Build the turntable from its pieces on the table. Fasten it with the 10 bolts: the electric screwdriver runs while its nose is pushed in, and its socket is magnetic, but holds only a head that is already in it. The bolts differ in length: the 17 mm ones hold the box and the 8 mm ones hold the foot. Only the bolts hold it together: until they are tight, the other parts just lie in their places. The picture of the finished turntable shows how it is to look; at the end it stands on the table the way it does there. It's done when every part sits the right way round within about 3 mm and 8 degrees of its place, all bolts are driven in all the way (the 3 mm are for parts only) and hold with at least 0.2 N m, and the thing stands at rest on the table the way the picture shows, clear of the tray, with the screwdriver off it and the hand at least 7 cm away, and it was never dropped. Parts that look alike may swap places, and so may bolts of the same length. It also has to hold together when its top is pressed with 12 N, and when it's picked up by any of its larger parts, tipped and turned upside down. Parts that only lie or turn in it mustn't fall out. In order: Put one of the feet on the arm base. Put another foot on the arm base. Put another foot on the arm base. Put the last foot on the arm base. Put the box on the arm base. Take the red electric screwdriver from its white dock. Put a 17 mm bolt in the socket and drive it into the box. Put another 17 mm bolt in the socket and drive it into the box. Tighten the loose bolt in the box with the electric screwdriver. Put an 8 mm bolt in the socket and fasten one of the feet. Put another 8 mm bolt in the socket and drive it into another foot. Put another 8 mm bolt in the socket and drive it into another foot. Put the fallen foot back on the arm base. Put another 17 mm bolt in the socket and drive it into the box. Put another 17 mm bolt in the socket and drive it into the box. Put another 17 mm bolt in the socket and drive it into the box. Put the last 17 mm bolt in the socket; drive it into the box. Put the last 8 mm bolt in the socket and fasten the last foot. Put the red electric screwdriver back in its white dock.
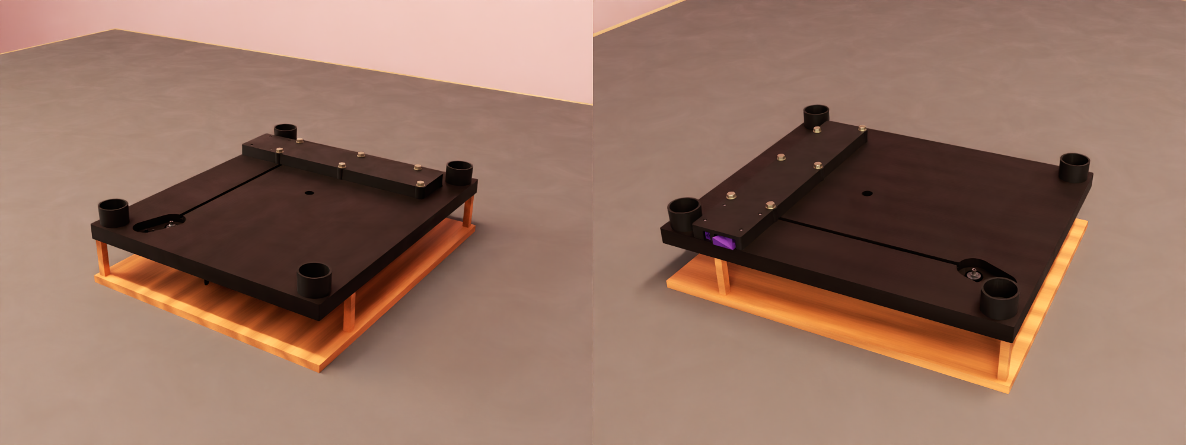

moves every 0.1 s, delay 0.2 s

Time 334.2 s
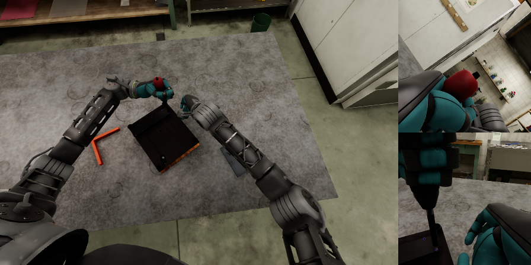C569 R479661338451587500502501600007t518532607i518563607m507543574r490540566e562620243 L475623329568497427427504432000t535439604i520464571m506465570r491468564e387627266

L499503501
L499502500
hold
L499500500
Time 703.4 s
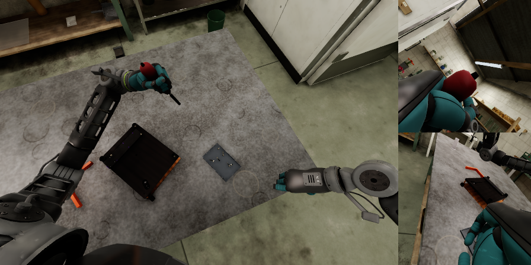C569 R569645257499600493401500513005t517533606i518562608m507543574r490540566e626578179 L477593314556483419425531441000t535438603i520464570m505465569r490469564e393634262

R482522520497518500500
R483520520497518501500
R483518520497518501500
R483513520497518501500 Li501490486
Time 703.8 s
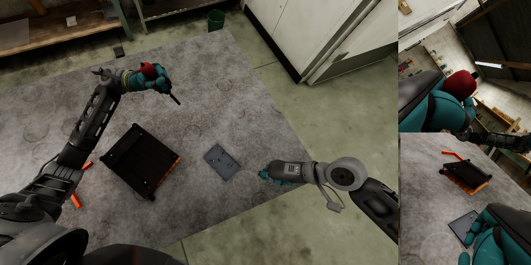C569 R561655265497599488408502538005t517533606i518562608m507543574r490540566e625584186 L477593314556483419425531442000t535438603i520464570m505465569r491469564e393634262

R482508520498518501500
R483503520498517501500e497503516
R484500519498517502500
R485506519498518502500
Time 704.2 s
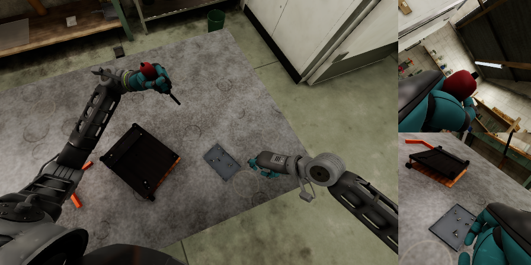C569 R554660274492599485421503561005t517533606i518562608m507543574r490540566e623588193 L477593314556483419425531442000t535438603i520464570m505465569r491469564e393634262

R485516518497518502500
R485528516498516502500
R488536514499513502500 Lm499492489
R490536511499510501500
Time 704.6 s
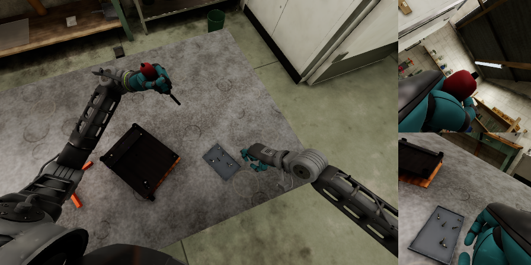C569 R547665282485598484439504579005t517533606i518562608m507543574r490540566e621591200 L477593314556483419425531441000t535438603i520464570m505465569r491469564e393634262

R493530509499507501500 Li502490486r499490491
R496518505500504500500
Lm500492489
R500500500
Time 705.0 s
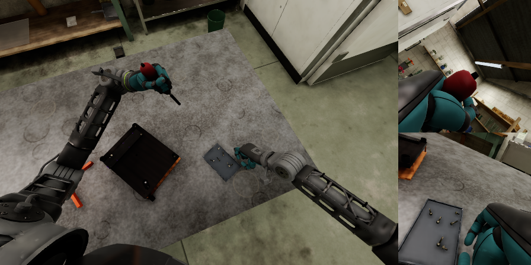C569 R543679286481597484450504586005t517533606i518562608m507543574r490540566e617600206 L477593314556483419425531442000t535438603i520464570m505465569r491469564e393634262

hold
Lm501492489
hold
R500500500
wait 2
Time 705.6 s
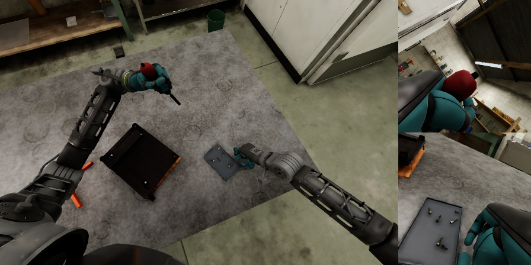C569 R543679286481597485450504587005t517533606i518562608m507543574r490540566e616601206 L477593314556483419425531441000t535438603i520464570m506465569r491469564e393634262

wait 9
Lm500492489
Lr499489492
hold
hold
Lr499490491
hold
hold
hold
hold
hold
hold
Li501490486
hold
hold
hold
hold
hold
hold
hold
Li502490486
Lm499492489
Lr499490490
hold
hold
hold
R496502499e500499503 Lm500492489
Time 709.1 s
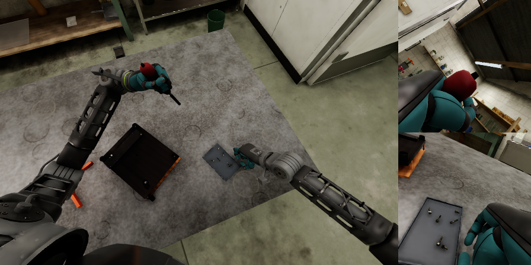C569 R543679286481597485450504587005t517533606i518562608m507543574r490540566e616601206 L477593314556483419425531441000t535438603i520464570m505465569r491469564e393634262

R491505498500499501500 Lr499490491
R486508496500498501500 Lm501492489
R484511494500497500500
R486511494
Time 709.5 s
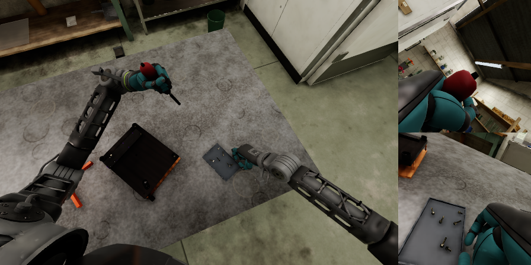C569 R540680285481597485449504586005t517533606i518562608m507543574r490540566e616600207 L477593314556483419425531441000t535438603i520464570m505465569r491469564e393634262

R493510497500499500500
R499508499
R500506499
R499504500
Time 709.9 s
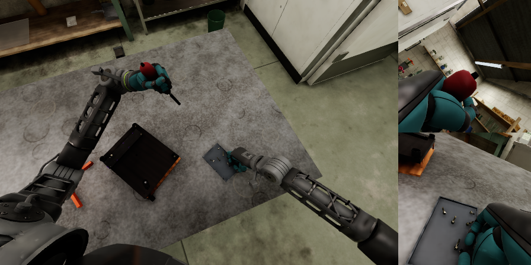C569 R536685284481597484447504585005t517533606i518562608m507543574r490540566e614604208 L477593314556483419425531441000t535438603i520464570m506465569r491469564e393634262

hold
R500501500
hold
Ri499501502
Rt500499501
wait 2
Rt500502499i500499500
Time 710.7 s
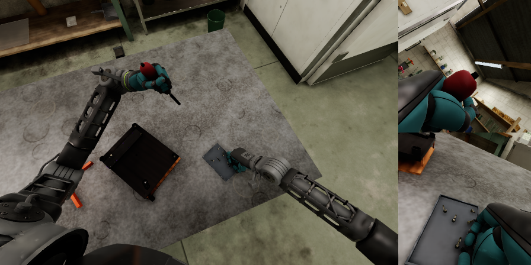C569 R536686284481597485447503585005t517532607i518561608m507543574r490540566e614604208 L477593314556483419425531441000t535438603i520464570m506465569r491469564e393634262

R500502499t501503499i501498499m500500497r500500497
Lr500490491
R500502499m500500497r500500497
R500499500m500500497r500500497
Rm500500497
R500502500t500501499i500499500m500500497r500501498
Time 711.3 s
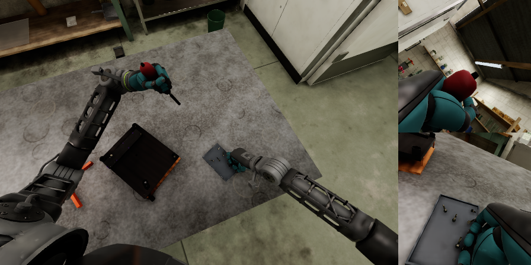C569 R536686283481597484447503585001t518535606i519559606m507543571r490540563e614604208 L477593314556483419425531441000t535438603i520464570m506465569r491469564e393634262

Rt500501500m500501498
R500499500r500501499
Ri500499501
Rt500501500 Lr499490491
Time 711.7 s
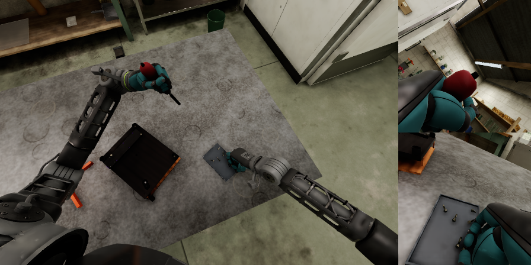C569 R535686283481597484447503585000t518536605i519558606m507544568r490541560e613605208 L477593314556483419425531441000t535438603i520464570m506465569r491469564e393634262

hold
Rt500502500i500499500 Lm500491489
Li501490486
Ri500499500
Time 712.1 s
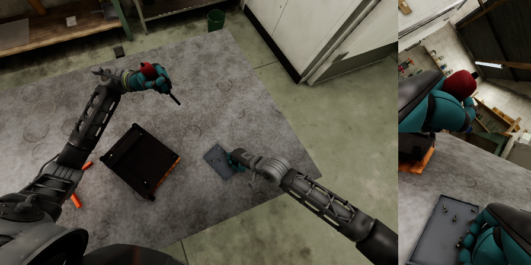C569 R536686283481597484447504585000t518537605i519557607m507544567r490542560e614604208 L477593314556483419425531441000t535438603i520464570m506465569r491469564e393634262

Ri500499500
Rt500501500i500499500
R500501501i500499500
R500503501i500499500
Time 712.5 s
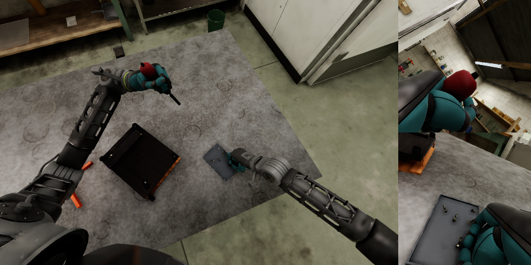C569 R536686283481597484447504585000t518538606i519556607m507544567r490542560e614604208 L477593314556483419425531441000t535438603i520464570m506465569r491468564e393634262

Rt500501500i500499500
hold
hold
Li502490486
